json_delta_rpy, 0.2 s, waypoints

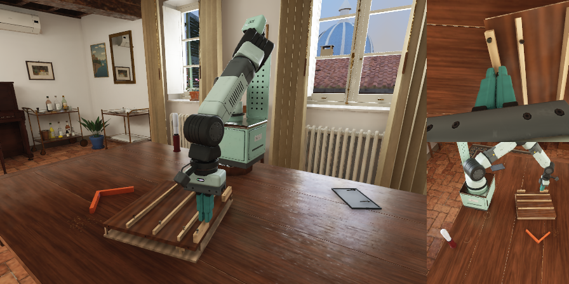R 508 215 79, 0 0 -100, 24 -97 0, 6. Camera 928 534 406, -80 -55 -24, -57 82 -1

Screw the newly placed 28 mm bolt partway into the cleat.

{"arm": {"position": {"x": 0.2, "y": -0.1, "z": -0.9}, "rotation": {"roll": 0.0, "pitch": 0.0, "yaw": 0.5}, "grip": 0.18}}
